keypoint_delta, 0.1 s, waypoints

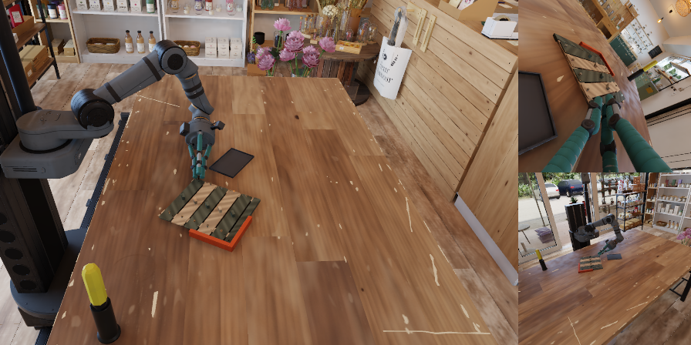R -144 765 999, 8 27 -96, 6 -96 -26, 9. Base. Camera 802, 4 60 80, 100 -6 0

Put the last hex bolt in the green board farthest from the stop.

R500501501501496499501504501 B500501500
